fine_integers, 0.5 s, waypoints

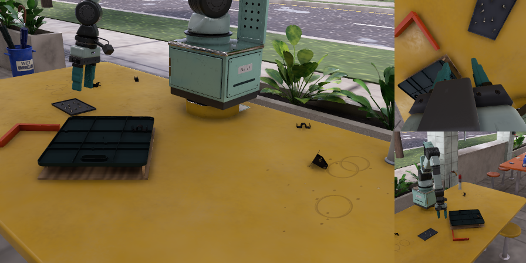R 385 -214 122, 16 -6 -98, -91 -40 -13, 53. Camera 1030 854 479, -69 -61 -39, -67 74 2
38496,-21447,12163,-25846,16896,-2612,5259

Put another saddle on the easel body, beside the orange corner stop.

26965,-37337,10900,-25347,20208,-5030,5259
